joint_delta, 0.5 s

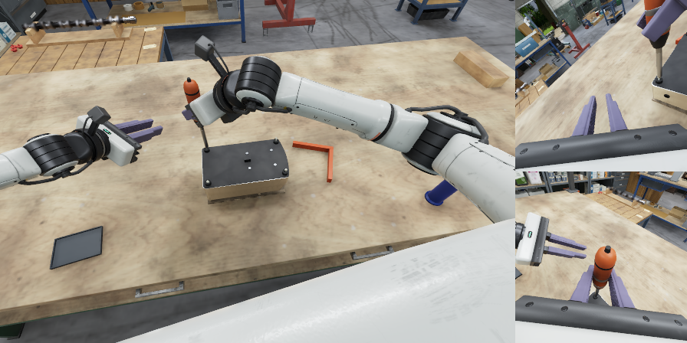R joints 59 27 -65 101 -144 60 36, 610 3 984, 65 43 -62, 54 -84 0, 32. L joints 77 43 -104 85 -145 12 -151, 670 127 905, 70 -50 -51, -70 -64 -32, 22. Torso joints 396. Base. Head -16 55. Camera 140 -20 1355, 56 -16 -82, -28 -96 0

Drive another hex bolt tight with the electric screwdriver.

R484449498509377603631468 L500500500500500500500500 B500500500 E500500
